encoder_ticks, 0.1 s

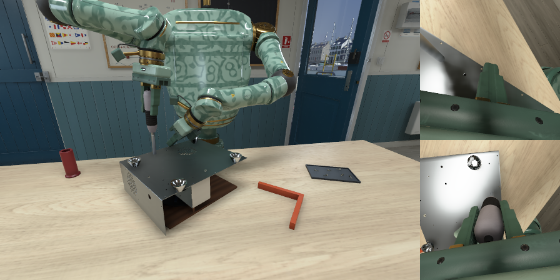R joints 109 45 -110 120 -122 101 -90, 406 -214 251, 2 -15 -99, -74 -67 9, 31. L joints 62 2 -85 76 115 -68 136, 337 -167 121, -39 -61 -69, -84 55 -1, 0. Torso joints 360. Base. Camera 981 -120 364, -93 13 -35, 14 99 -1
3290,2559,794,3414,655,3199,1024,31,2749,2076,1083,2918,3353,1272,3592,0,360,0,0,2048

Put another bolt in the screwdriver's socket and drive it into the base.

3281,2549,791,3394,664,3198,1011,23,2744,2071,1075,2904,3344,1271,3589,0,359,0,0,2048
